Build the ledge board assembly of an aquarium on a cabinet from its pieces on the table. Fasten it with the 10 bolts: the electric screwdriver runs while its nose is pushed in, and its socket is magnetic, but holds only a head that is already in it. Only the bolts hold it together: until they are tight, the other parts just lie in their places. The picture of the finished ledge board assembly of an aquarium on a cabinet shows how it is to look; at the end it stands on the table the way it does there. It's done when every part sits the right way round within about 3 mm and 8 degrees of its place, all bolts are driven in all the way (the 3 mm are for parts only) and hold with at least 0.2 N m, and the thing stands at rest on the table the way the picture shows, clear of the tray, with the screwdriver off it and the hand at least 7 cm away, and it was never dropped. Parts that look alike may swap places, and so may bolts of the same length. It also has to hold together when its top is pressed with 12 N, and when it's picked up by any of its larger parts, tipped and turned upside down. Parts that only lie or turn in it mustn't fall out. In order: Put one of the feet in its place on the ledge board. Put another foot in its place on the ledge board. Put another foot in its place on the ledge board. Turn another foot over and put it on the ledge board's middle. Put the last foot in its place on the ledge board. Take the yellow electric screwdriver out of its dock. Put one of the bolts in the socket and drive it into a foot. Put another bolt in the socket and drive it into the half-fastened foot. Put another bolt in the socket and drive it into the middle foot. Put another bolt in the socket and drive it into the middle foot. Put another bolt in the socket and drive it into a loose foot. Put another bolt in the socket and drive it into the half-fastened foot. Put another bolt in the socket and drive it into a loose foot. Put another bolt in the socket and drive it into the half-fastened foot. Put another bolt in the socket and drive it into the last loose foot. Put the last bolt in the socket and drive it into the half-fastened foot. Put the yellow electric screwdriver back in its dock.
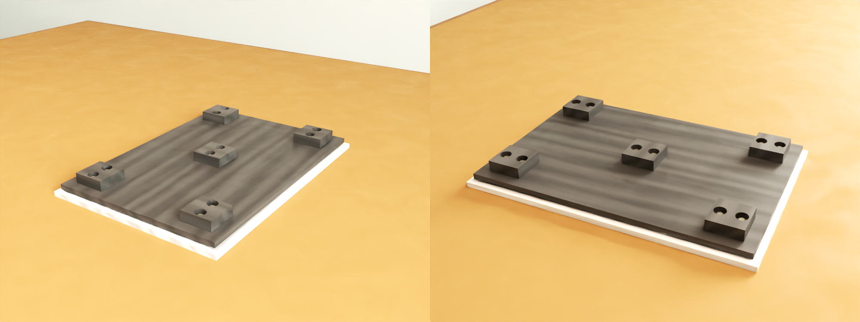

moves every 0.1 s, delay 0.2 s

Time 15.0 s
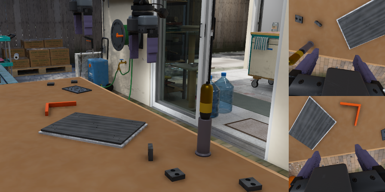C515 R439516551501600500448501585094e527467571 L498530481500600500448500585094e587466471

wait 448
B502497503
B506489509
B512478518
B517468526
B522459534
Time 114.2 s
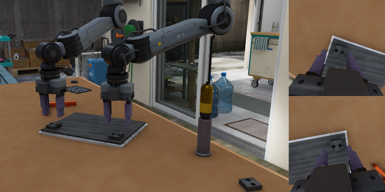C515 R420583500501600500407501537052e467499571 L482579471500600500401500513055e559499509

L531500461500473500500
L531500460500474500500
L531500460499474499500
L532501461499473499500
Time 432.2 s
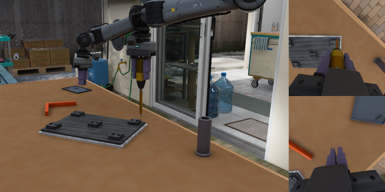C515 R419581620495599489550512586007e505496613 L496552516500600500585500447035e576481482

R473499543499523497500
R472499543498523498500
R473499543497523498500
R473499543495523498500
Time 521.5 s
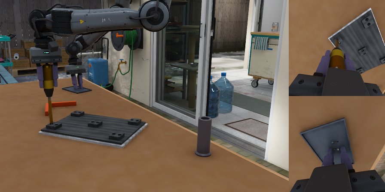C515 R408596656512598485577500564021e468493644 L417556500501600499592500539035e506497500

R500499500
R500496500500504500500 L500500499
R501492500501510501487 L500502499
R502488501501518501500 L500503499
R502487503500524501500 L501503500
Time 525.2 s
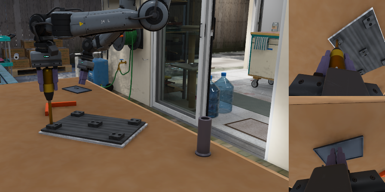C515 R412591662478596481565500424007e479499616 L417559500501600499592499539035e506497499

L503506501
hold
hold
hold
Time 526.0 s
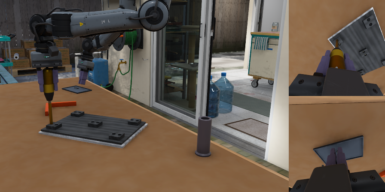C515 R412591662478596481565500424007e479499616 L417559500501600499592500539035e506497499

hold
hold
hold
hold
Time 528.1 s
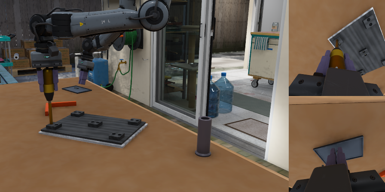C515 R412591662478596481565500424007e479499616 L417559500501600499592500539035e506497499

hold
hold
hold
hold
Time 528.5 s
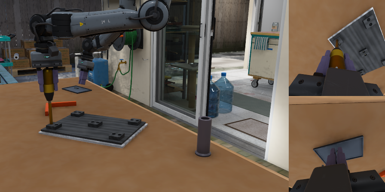C515 R412591662478596481565500424007e479499616 L417559500501600499592500539035e506497499

hold
hold
hold
hold
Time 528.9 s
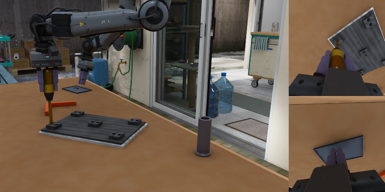C515 R412591662478596481565500424007e479499616 L417559500501600499592500539035e506497499

hold
hold
hold
hold
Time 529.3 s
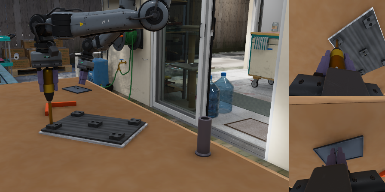C515 R412591662478596481565500424007e479499616 L417559500501600499592500539035e506497499

hold
R499500499500501500500
R495501495500502500500
R490502491500502500500
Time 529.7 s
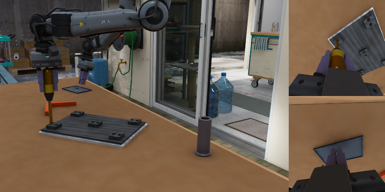C515 R411591661478596481564500423007e478499616 L417559500501600499592500539035e506497498

R486503489500503500500
R486504490500503500500
R490505492500503500500
R494505495
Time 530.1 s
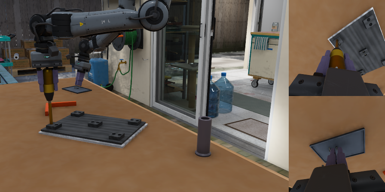C515 R405593657477596482561499420007e477499615 L417559500501600499592500539035e506497499

R497505498
R499505500
R500504501
hold
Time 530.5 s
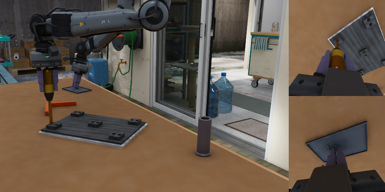C515 R404595656477596482560500420007e476499615 L417559500501600499592500539035e506497499

R500502501
hold
R500502500
R501502500
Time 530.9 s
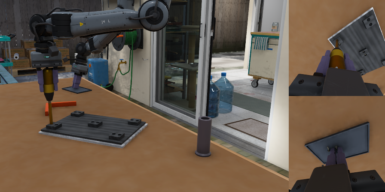C515 R404595656477596482560500420007e476499616 L417559500501600499592500539035e506497499

R501502500
R501502500500500500493
hold
hold
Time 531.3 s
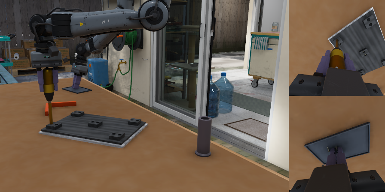C515 R404596656477596482560500420006e476499616 L417559500501600499592500539035e506497499

hold
hold
hold
hold
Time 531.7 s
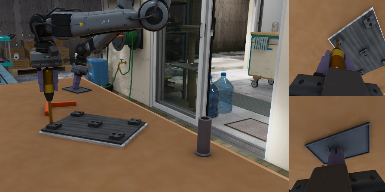C515 R404596656477596482560500420002e476499616 L417559500501600499592500539035e506497499

hold
hold
hold
hold
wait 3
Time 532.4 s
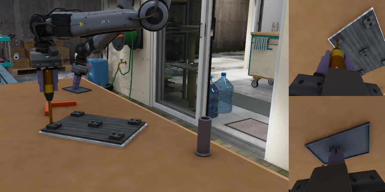C515 R404596656477596482560500420002e476499616 L417559500501600499592500539035e506497498

hold
hold
hold
hold
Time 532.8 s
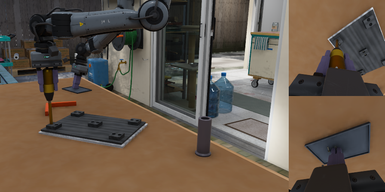C515 R404596656477596482560500420002e476499616 L417559500501600499592500539035e506497498

hold
hold
hold
hold
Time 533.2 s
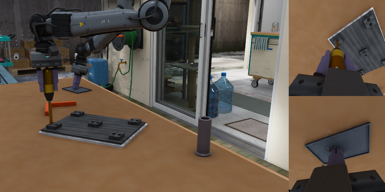C515 R404596656477596482560500420002e476499616 L417559500501600499592500539035e506497499

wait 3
R502498500
R502490500
R501478500501495501500e506501493
R500465499502487503500
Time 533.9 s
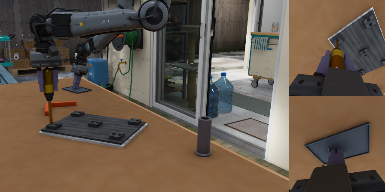C515 R404594656477596482560500420002e476499615 L417559500501600499592500539035e506497499

R499465490502480505500
R494478470502474507500
R489490454503471508500
R486496446503471508500e513499495
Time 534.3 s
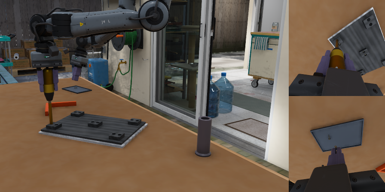C515 R403581652475595480576507435002e479499609 L417559500501600499592500539035e506497499

R486498445502472509500
R488499447503472509500
R488500448503472509500
R488501450503472509500
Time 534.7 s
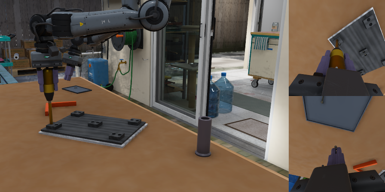C515 R396579626473592473596522480002e484499607 L417559500501600499592500539035e506497499

R488501452503472510500
R489502451503473510500
R490501449503473510500
R490500450503473511500
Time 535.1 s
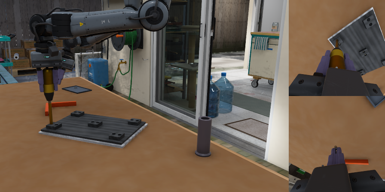C515 R391580607473590467592534518002e485499610 L417559500501600499592500539035e506497499

R489500450503473512500
R487499449503473512500
R488499448503474513500
R494499448503474513500
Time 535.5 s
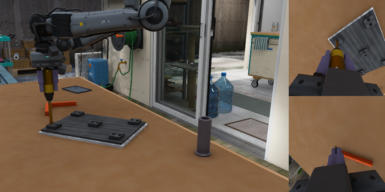C515 R386580584474588460570546555002e481499612 L417559500500600499592500539035e506497499

R506500451504473513500
R519499457504473514500
R531498462503474515500e513501514
R537499464503475515500
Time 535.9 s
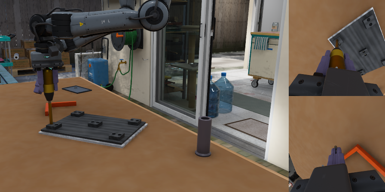C515 R385580561474585454531552579002e478499614 L417559500501600499592500539035e506497499

R539499464503475516500
R539498463504476517500
R539498464504476517500
R537499464504476517500
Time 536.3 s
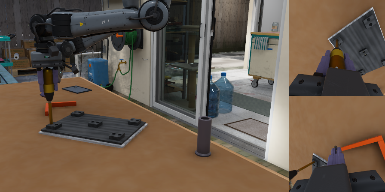C515 R401579544473581448485549586002e485499620 L417559500501600499592500539035e506497499

R537499463503477517500
R538499462503477517500
R540500462504477517500
R542500464504477517500
